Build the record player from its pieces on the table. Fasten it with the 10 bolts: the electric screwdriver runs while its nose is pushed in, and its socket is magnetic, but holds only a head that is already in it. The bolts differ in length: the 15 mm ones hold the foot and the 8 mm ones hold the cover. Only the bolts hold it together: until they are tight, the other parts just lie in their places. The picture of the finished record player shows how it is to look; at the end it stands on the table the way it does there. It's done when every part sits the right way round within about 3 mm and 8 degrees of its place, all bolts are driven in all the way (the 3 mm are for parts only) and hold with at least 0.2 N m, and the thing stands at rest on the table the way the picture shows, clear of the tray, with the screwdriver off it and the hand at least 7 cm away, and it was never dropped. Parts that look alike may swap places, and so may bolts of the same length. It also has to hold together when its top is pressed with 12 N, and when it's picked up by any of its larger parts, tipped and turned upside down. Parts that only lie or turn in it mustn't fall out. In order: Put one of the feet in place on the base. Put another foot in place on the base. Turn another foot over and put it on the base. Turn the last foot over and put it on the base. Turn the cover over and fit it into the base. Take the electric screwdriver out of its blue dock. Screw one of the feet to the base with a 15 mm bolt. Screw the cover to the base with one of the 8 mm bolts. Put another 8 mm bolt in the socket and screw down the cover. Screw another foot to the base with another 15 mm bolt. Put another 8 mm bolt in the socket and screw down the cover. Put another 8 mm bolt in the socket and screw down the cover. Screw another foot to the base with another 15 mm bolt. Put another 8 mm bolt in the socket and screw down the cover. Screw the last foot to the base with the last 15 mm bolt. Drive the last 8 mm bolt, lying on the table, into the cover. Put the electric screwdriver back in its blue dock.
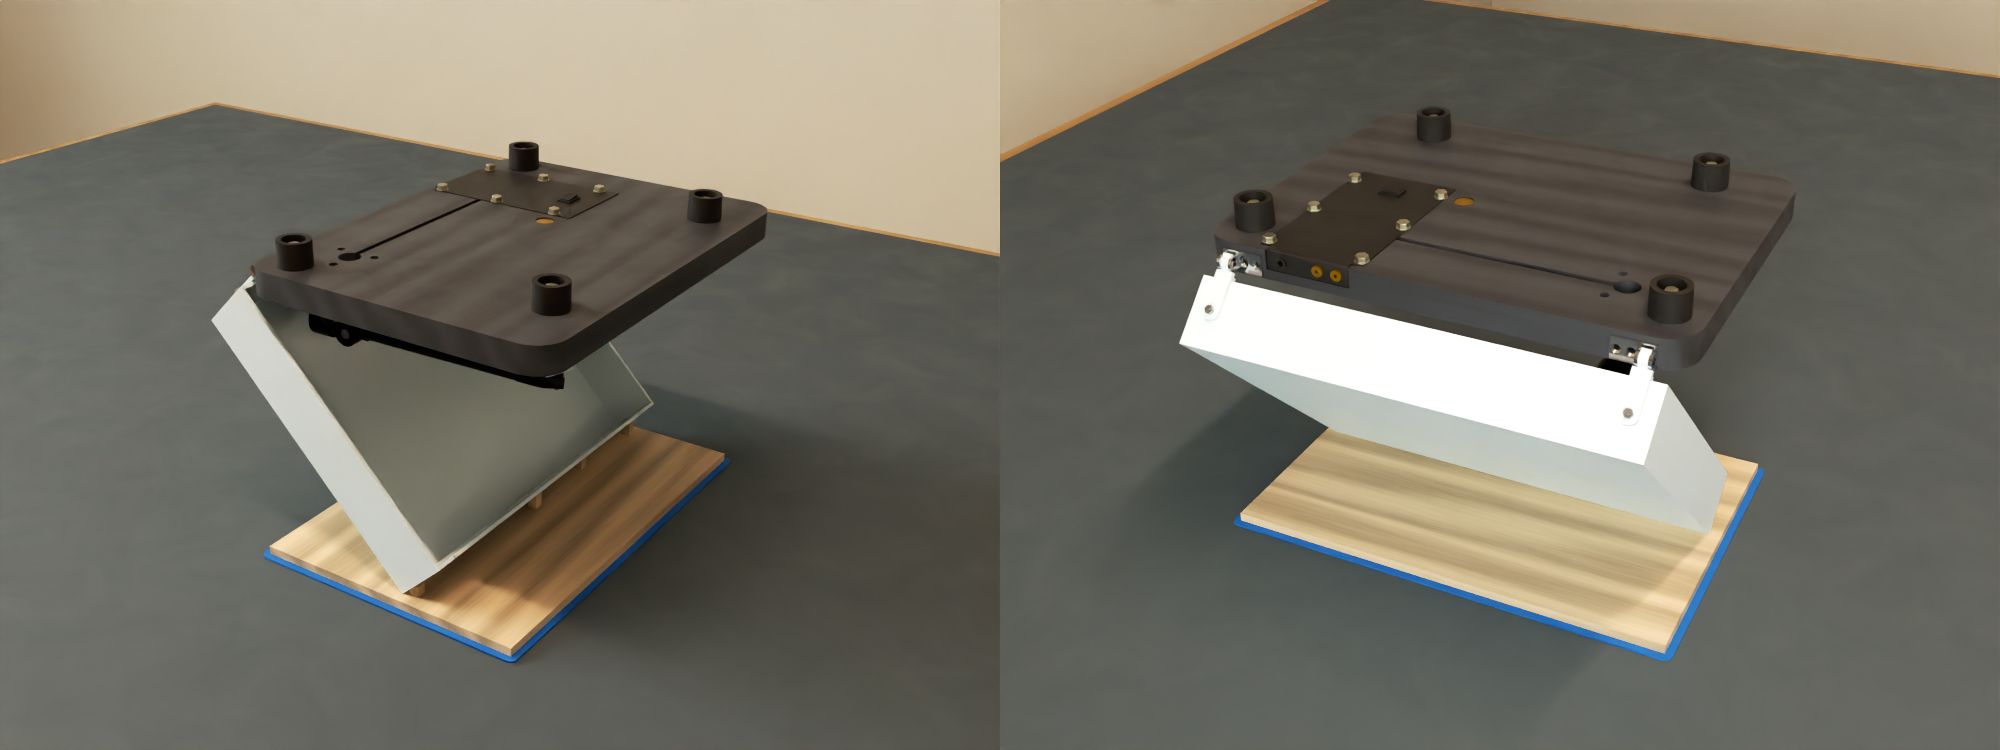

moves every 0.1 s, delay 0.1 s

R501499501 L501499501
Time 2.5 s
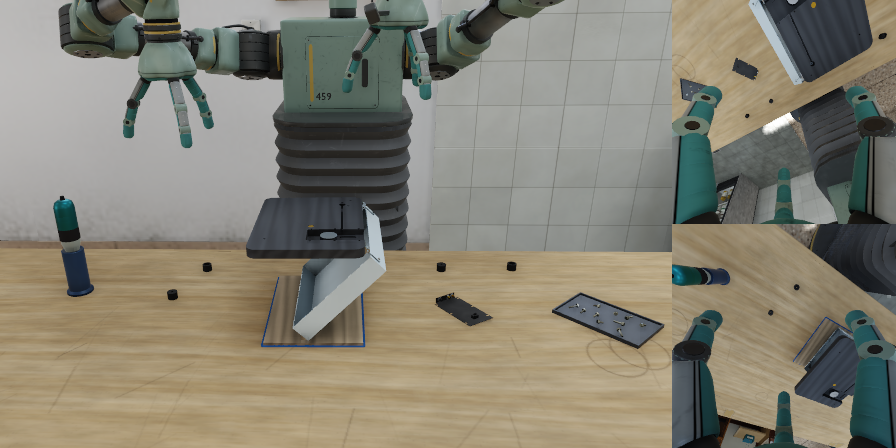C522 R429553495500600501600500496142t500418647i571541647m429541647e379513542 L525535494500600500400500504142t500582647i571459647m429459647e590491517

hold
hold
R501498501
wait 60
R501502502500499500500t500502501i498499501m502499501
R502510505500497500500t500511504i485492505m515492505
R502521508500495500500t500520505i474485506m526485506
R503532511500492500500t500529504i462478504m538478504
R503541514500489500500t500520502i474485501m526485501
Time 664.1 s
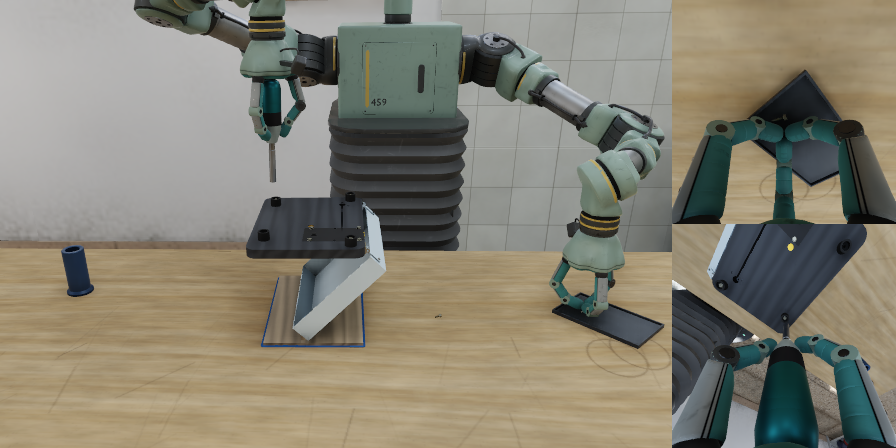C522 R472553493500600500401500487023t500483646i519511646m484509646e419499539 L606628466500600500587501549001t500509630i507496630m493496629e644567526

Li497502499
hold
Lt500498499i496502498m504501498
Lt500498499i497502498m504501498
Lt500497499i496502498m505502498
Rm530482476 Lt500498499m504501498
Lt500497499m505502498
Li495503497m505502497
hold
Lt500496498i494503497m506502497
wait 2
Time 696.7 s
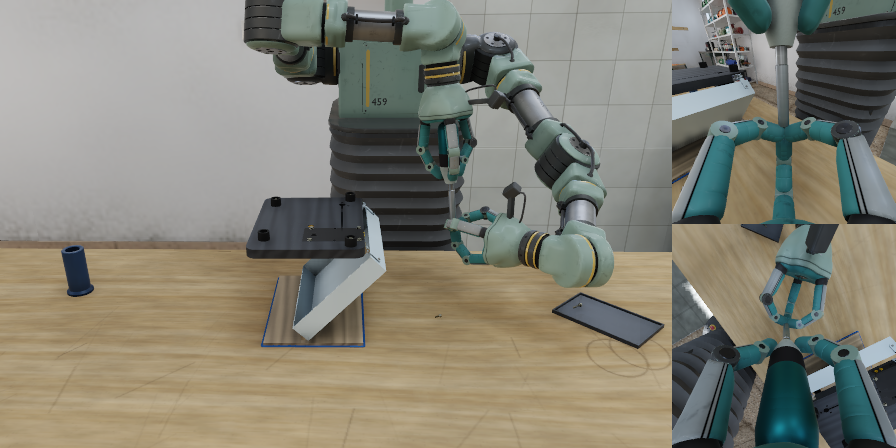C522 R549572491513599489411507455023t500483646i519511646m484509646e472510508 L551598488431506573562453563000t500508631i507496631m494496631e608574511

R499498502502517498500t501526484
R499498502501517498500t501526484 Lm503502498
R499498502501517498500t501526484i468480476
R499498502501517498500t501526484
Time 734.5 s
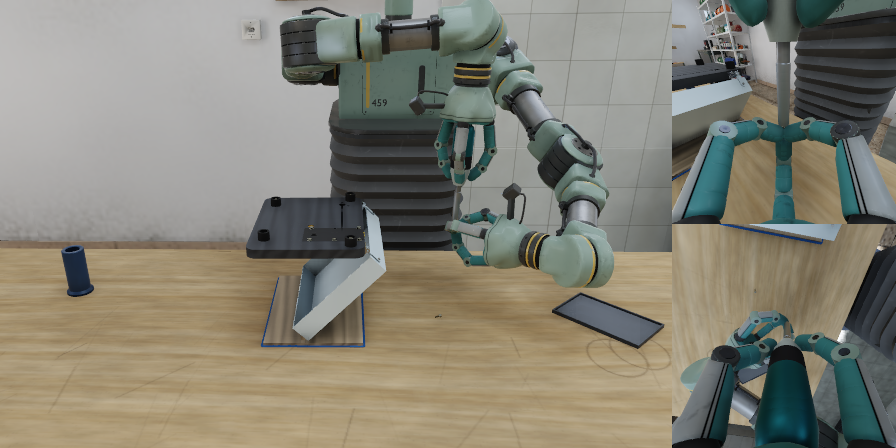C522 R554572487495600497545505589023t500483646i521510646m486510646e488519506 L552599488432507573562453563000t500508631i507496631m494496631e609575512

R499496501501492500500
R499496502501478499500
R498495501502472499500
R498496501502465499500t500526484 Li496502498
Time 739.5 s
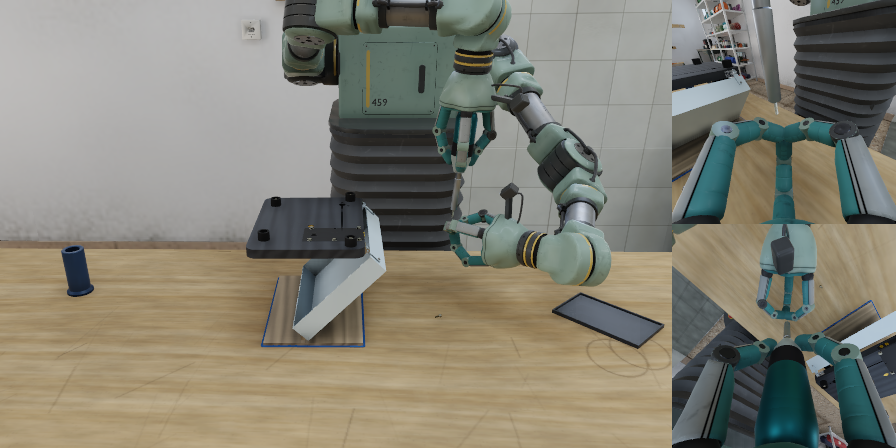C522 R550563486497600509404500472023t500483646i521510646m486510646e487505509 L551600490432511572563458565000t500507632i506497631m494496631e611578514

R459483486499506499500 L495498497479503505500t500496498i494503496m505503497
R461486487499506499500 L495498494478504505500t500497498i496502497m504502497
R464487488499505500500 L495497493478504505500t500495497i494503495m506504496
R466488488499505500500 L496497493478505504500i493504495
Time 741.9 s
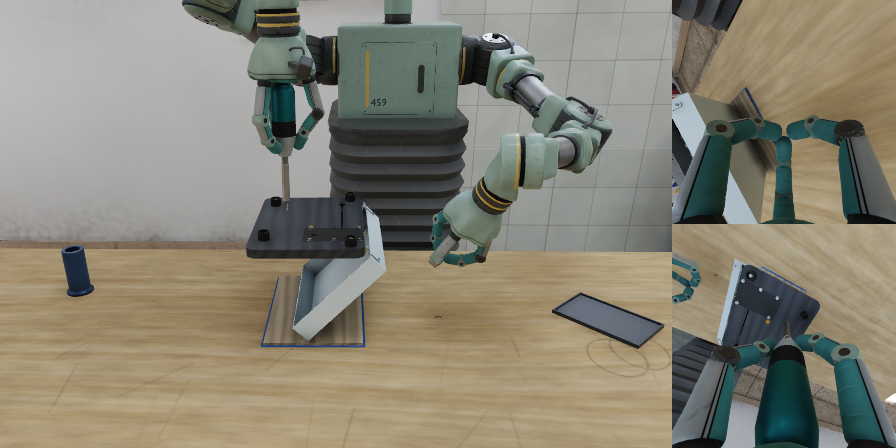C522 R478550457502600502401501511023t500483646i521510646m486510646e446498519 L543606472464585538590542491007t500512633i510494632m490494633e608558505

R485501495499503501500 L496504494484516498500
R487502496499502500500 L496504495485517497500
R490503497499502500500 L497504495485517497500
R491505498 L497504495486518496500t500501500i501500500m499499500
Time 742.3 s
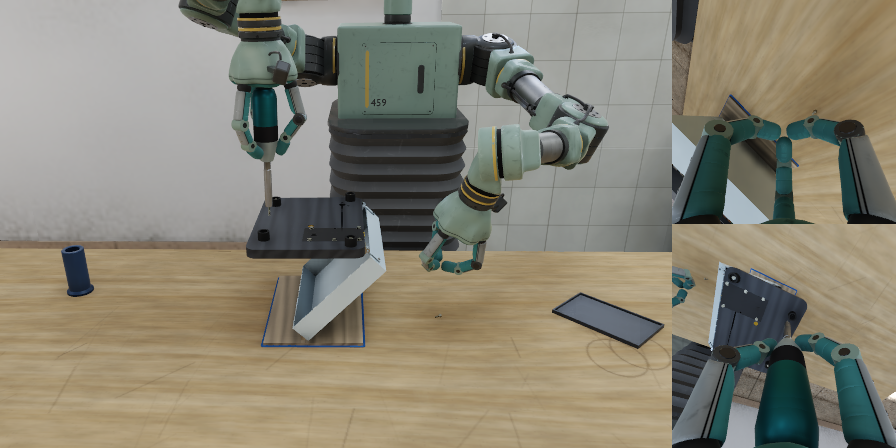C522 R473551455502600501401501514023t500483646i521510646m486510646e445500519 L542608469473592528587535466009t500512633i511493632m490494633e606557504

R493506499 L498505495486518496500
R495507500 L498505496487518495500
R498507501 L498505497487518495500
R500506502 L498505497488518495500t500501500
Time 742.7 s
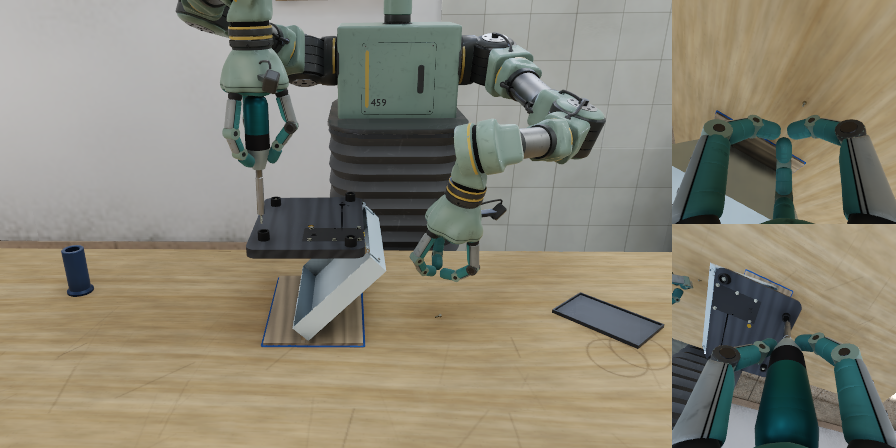C522 R471554454501600501401501514023t500483646i521510646m486510646e444501519 L541610466484597517579523443010t500513633i511494632m489493633e604555503

R501503502 L498506497488518494500
L498509496489517494500
L497516495491516494500
R501498502 L497521494492514495500i501499500m499500500
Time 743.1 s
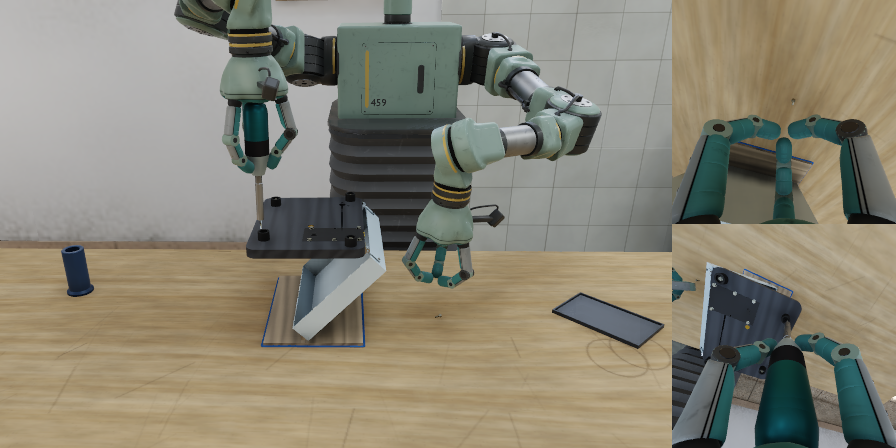C522 R471556454501600501401501514023t500483646i521510646m486510646e443502519 L540614464493600507566510426011t500514633i511494632m489493633e601553503

L498524496494512495500
L500521499494509496500
Ri467481476 L500513501
L500505502498502499500
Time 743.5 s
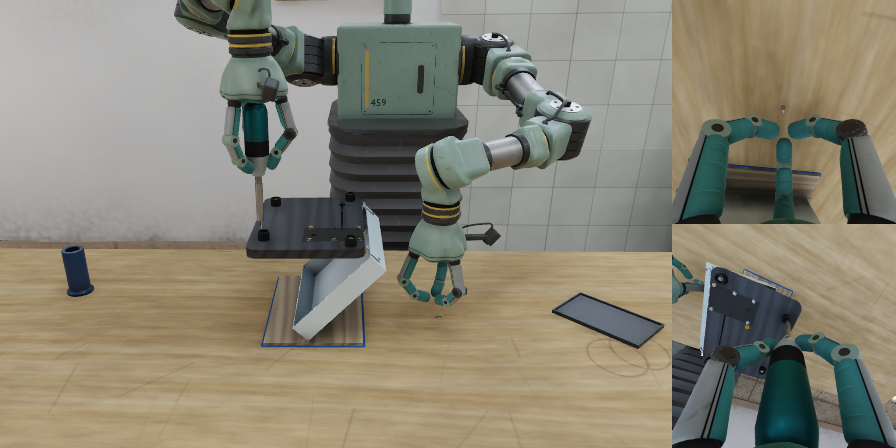C522 R471556454501600501401501514023t500483646i521510646m486510646e443502519 L540622463499600500557501418012t500514633i512493632m488493633e599556503

hold
hold
hold
hold
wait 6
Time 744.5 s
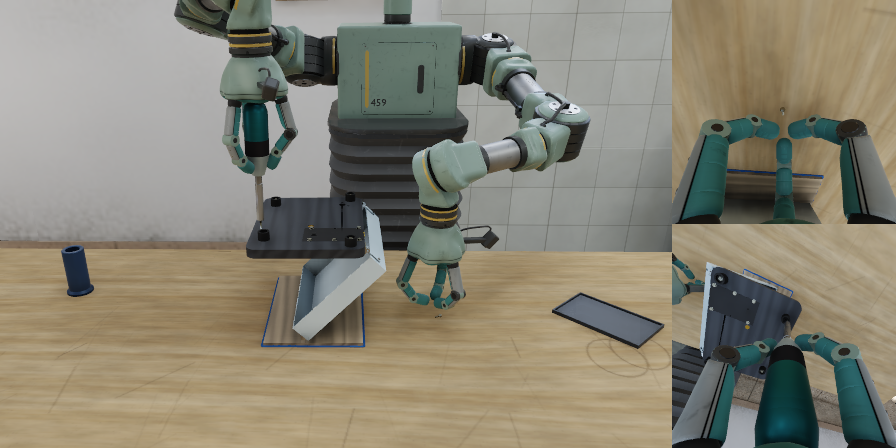C522 R471556454501600501401501514023t500483646i521510646m486510646e443502519 L540622463499600500557501418012t500514633i512493632m488493633e598556503

hold
hold
hold
hold
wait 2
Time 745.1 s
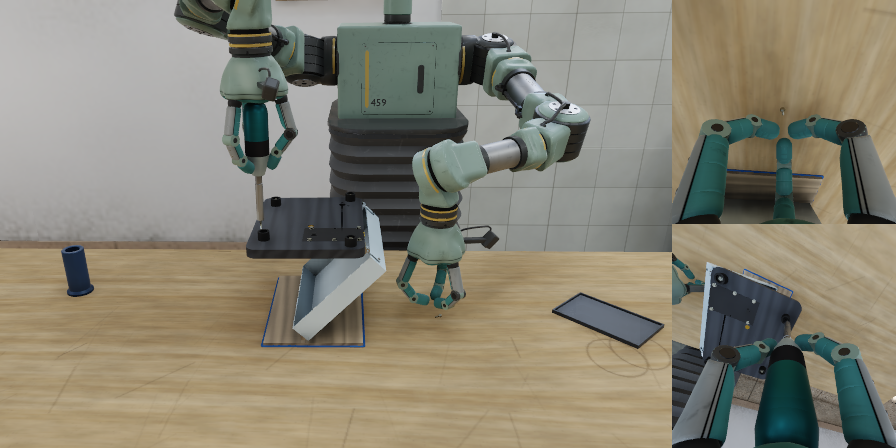C522 R471556454501600501401501514023t500483646i521510646m486510646e443502519 L540622463499600500557501418012t500514633i512493632m488493633e598556503

hold
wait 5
Ri466482476
hold
hold
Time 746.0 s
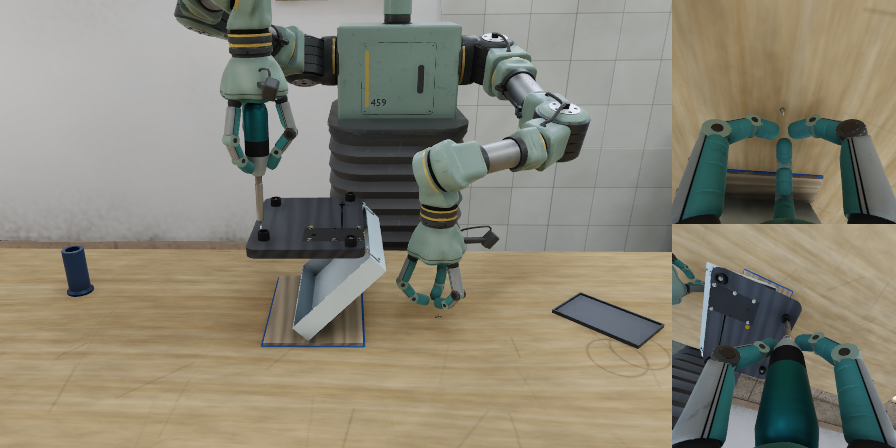C522 R471556454501600501401501514023t500483646i521510646m486510646e443502519 L540622463499600500557501418012t500514633i512493632m488493633e598556503

hold
Rm530484476
hold
hold
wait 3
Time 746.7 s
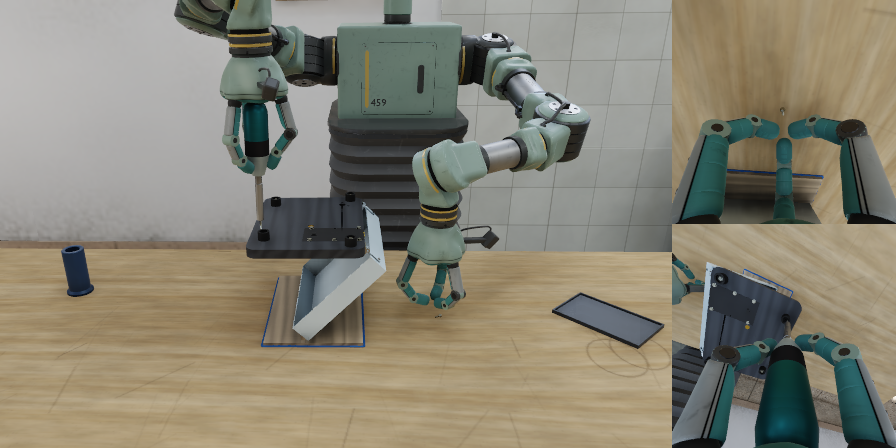C522 R471556454501600501401501514023t500483646i521510646m486510646e443502519 L540622463499600500557501418012t500514633i512493632m488493633e598556503

hold
hold
hold
hold
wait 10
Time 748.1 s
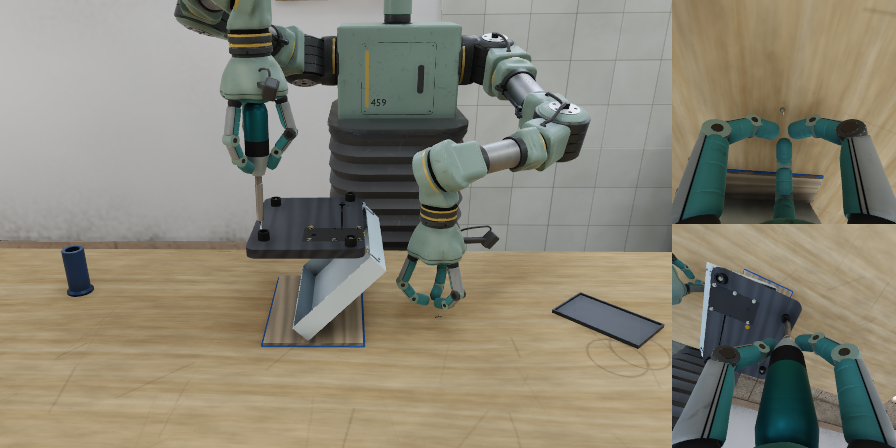C522 R471556454501600501401501514023t500483646i521510646m486510646e443502519 L540622463499600500557501418012t500514633i512493632m488493633e598556503

hold
hold
hold
hold
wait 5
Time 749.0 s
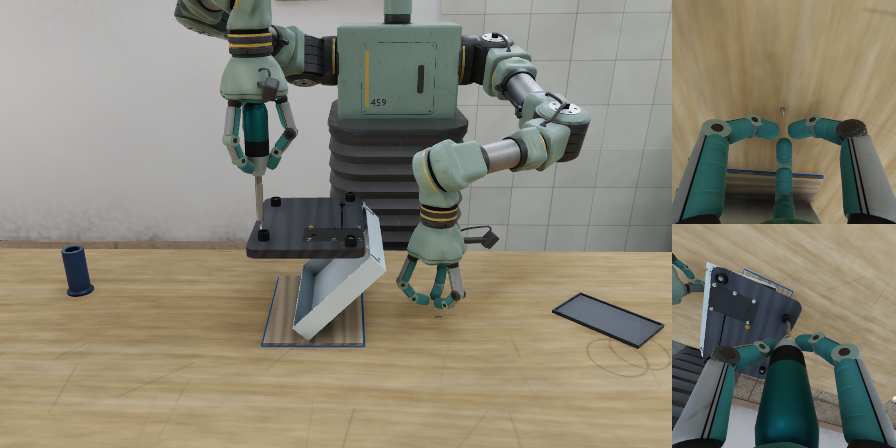C522 R471556454501600501401501514023t500483646i521510646m486510646e443502519 L540622463499600500557501418012t500514633i512493632m488493633e598556503

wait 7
Ri467481476
hold
hold
hold
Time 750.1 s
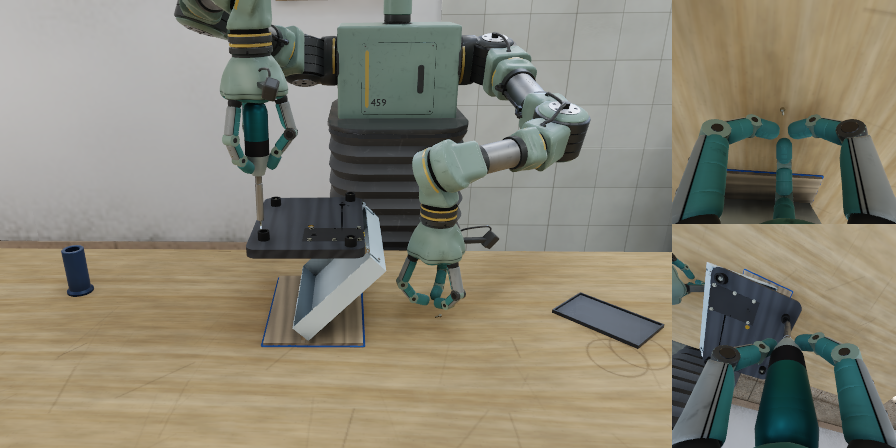C522 R471556454501600501401501514023t500483646i521510646m486510646e443502519 L540622463499600500557501418012t500514633i512493632m488493633e598556503

R501498502 L501500501
R502500502 L502504502500499500500
R502501501 L502509502500497500500
R503502501500500499500i466482476 L503512502500496500500
R502502501500501499500 L503512502500496500500
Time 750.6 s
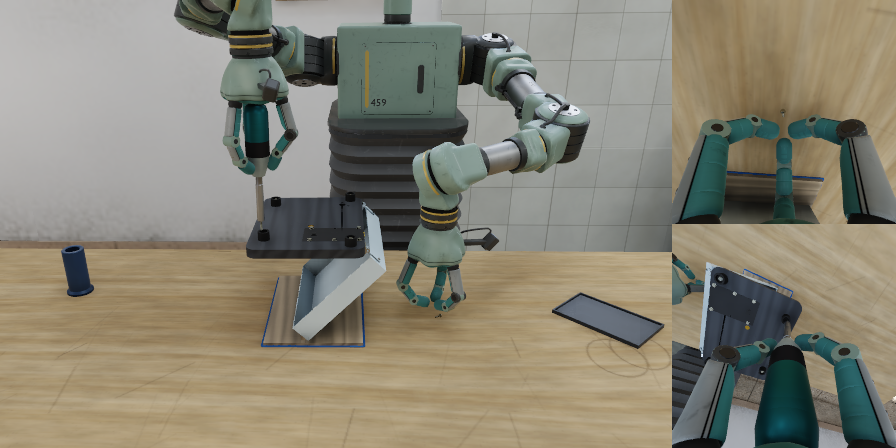C522 R471557454501600501401501514023t500483646i521510646m486510646e443503519 L540625463499600501559501419012t500514633i512493632m488493633e598558504

R502502502500505499500 L502511502
R501501502499512500500 L502509501
R501500502499525499500 L501508501
R500499502499538499500 L501506501
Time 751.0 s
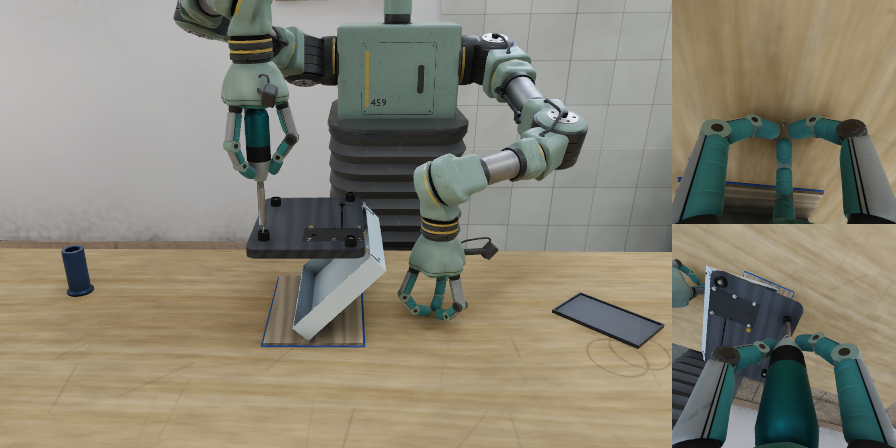C522 R472558454502600501403502522023t500483646i521510646m486510646e442504519 L541629463499600501561501421012t500514633i512493632m488493633e598561504

R500499502499548499500e495510498
R500499502498554499500
R501499502498557499500
R501499502498557498500
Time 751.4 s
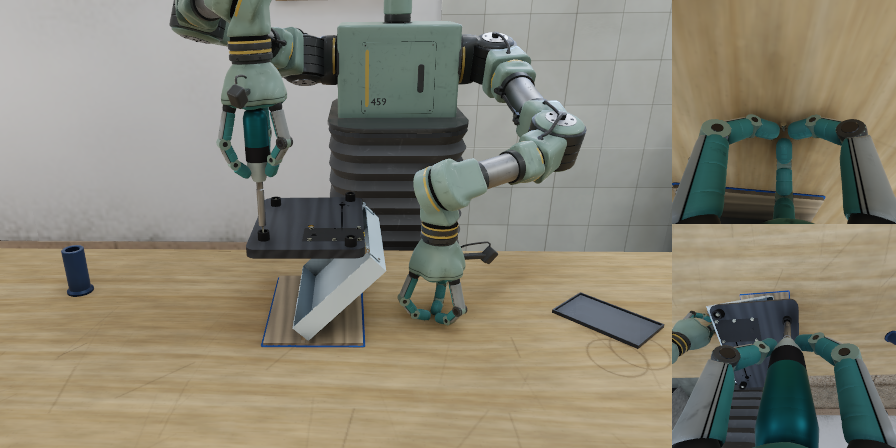C522 R472558454503600497430504571023t500483646i521510646m486510646e439507519 L541630463499600500561501421012t500514632i512493632m488493633e598561504

R501499502499554498500
R500499502499540499500
R500497502500506500500 Lm500499500
R500497502501472501500
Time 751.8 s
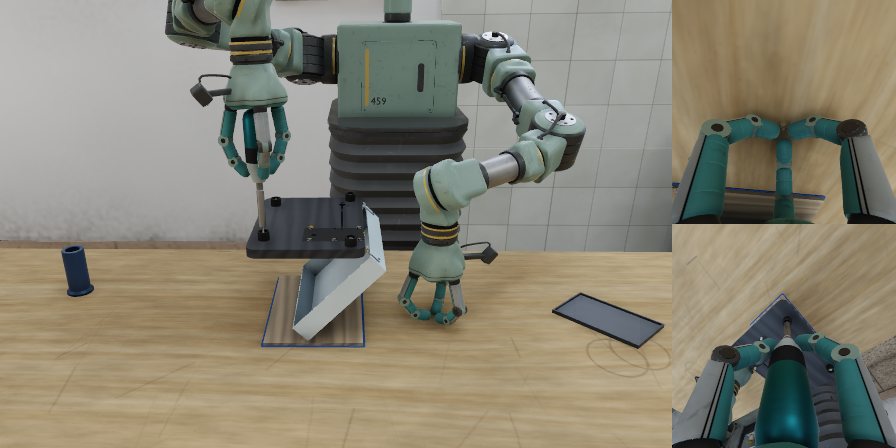C522 R472559454503600494480506598023t500483646i521510646m486510646e437508520 L541630463499600500561501421012t500514632i512493632m488493632e598561504

R501497501501450502500t501525485 Lt500501501
R502498500501443502500t501525485 Li500500501
R503498501501442502500
R503498502501443502500 Li500501501
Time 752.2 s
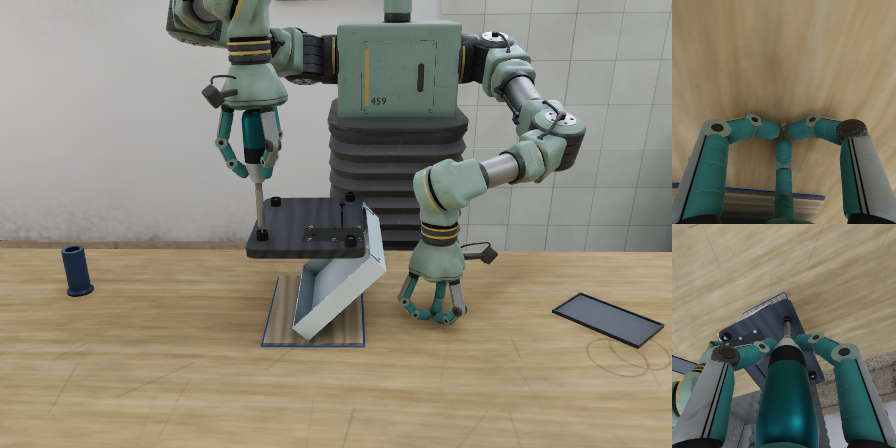C522 R471559454503600497432504573023t500483646i521510646m486510646e439506519 L541630463499600500561501421012t500514632i512493632m488493632e598561504

R502498502501446502500
R501498502501455501500
R501498501501471501500 L501500501
hold
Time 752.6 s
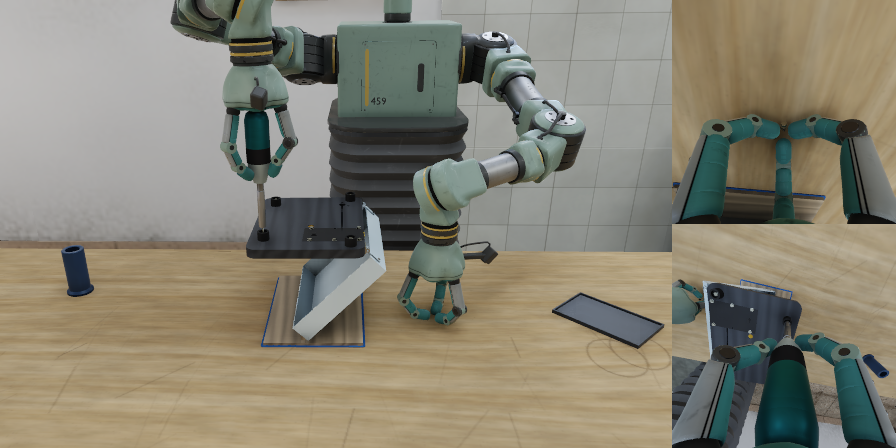C522 R471559454502600500402502521023t500483646i521510646m486510646e442504518 L540630463499600501561501421012t500514633i512493633m488493632e598561504

hold
hold
R501498502500500500500
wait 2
Rt501525485
Rt501525485m529483477 Li499500500m500501500
R501500502t501525485 Lt500497499i496502498m503502498
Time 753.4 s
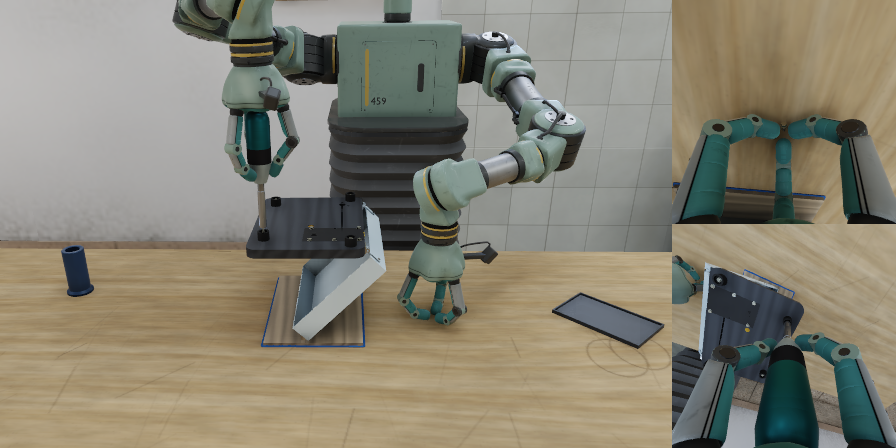C522 R472559454502600501401502515023t500483646i521510646m486510646e442504518 L540630463499600501561501421012t500514633i512493633m488493632e598561504

R501502503t501526485 Lt500495497i493504496m506504496
R501502503t501526485 Lt500494497i493504495m507504496
R501501502 Li494503496
Ri466481475 Li497502498
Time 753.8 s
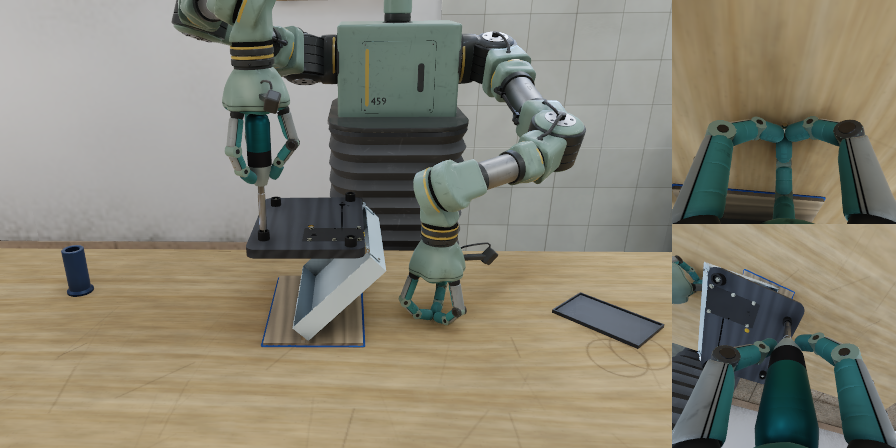C522 R472560454502600501401502515023t500483646i521510646m486510646e441505518 L541630463499600501561501421001t500509630i507496630m493496629e598561505

R502498501m530484476 Lt500500501i499501500m501500501
L501499501i498501500
R502498502 Lt500499500m501501500
R502498503
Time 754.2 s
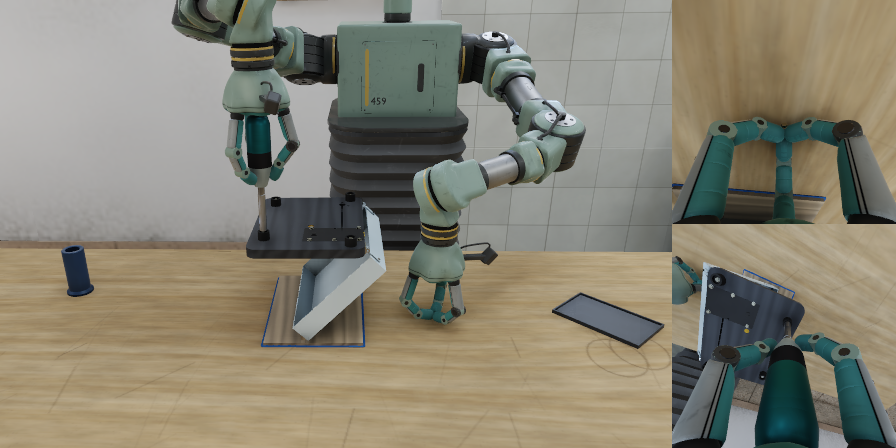C522 R472560454502600501401502515023t500483646i521510646m486510646e442505518 L541630463499600501561501421001t500509631i507496631m493496630e598561505

R501498504t501525485 Lt500498500m502501499
R500498503t501525485
R499498502t501525485
R499498501t501525485 L501500502i497502498
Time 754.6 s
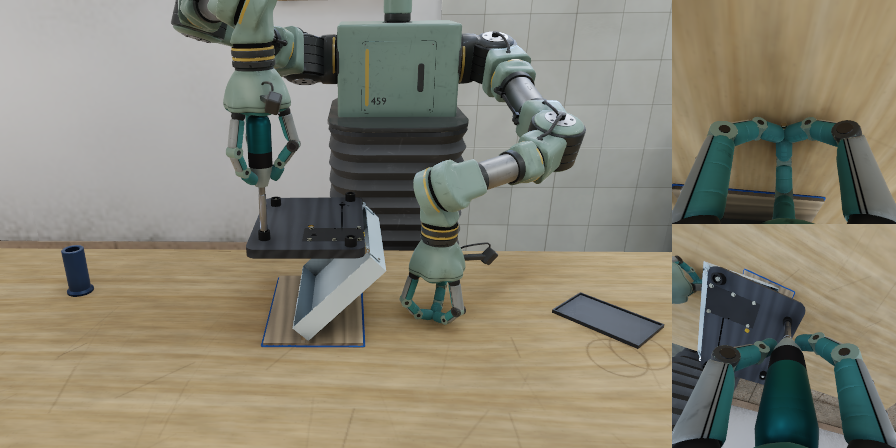C522 R472560455502600501401502515023t500483646i521510646m486510646e441505519 L541630463499600501561501421000t500508631i507496631m493496631e598561505

Rt501525485
R500498500t501525485 Lt500498499
R502499500t501525485
R502499501t501525485 L501498502
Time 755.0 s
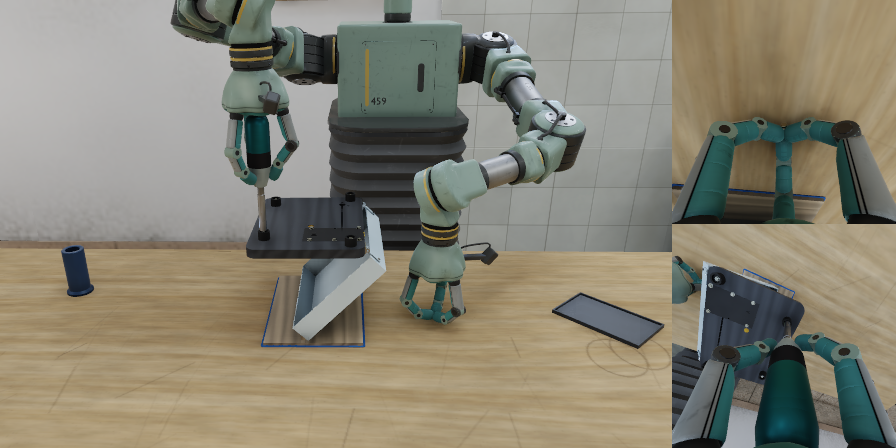C522 R471560454502600501401502515023t500483646i521510646m486510646e441505518 L541630463499600500561501421000t500508631i507496631m493496631e598561505

Rt501525485 L501497502
R501499503t501525485 L501495502
Rt501525485 L501492501
Rt501525485 L500491501
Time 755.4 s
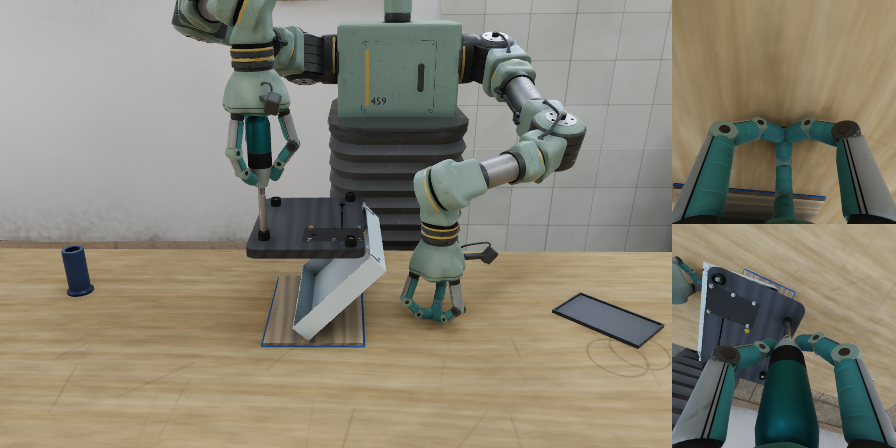C522 R472560455502600501401502515023t500483646i521510646m486510646e441505518 L541630463499600501561501421000t500508631i507496631m493496631e598561504

Rt501525485m529483477 L500490501
Rt501525485 L500491501i497502499
Rt501525485 L501491501
Rt501525485m530484477
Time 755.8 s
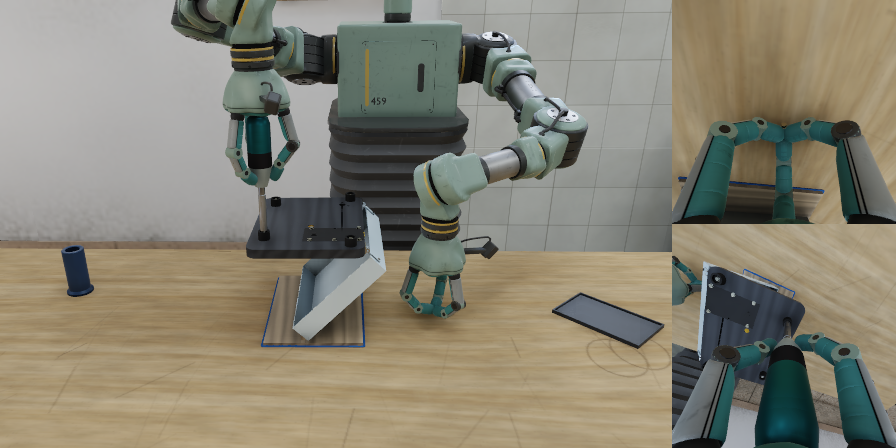C522 R472560455502600501401502515023t500483646i521510646m486510646e441505518 L541627463499600500561501421000t500508631i507496631m493496631e598559504

Rt501525485 Li497502498m503502499
Rt501525485 Lt500497498
Rt501525485
Rt501525485
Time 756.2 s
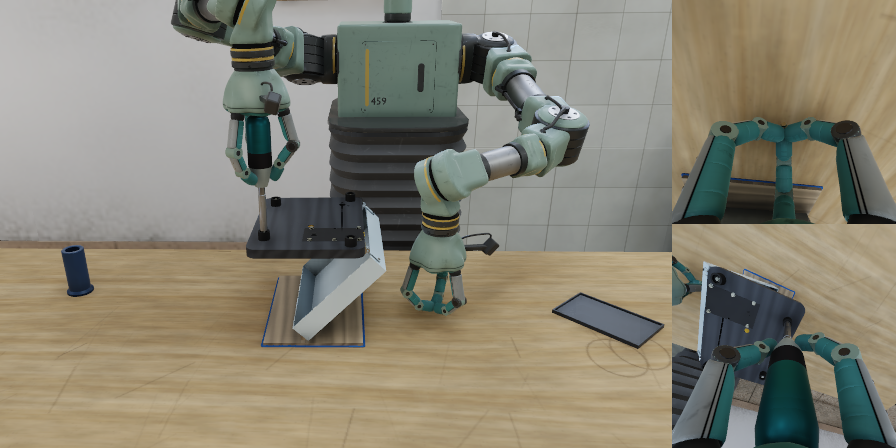C522 R472560455502600501401502515023t500483646i521510646m486510646e441505518 L541626463499600501561501421000t500508631i507496632m493496631e599559504

Rt501525485
Rt501525485
Rt501525485
Rt501525485
Rt501525485
Rt501525485
Rt501525485
Rt501525485
Rt501525485
Rt501525485
Rt501525485
Rt501525485
Rt501525485
Rt501525485
Rt501525485
Rt501525485
R501501501t501525485
R500503501t501525485
R501504501t501525485
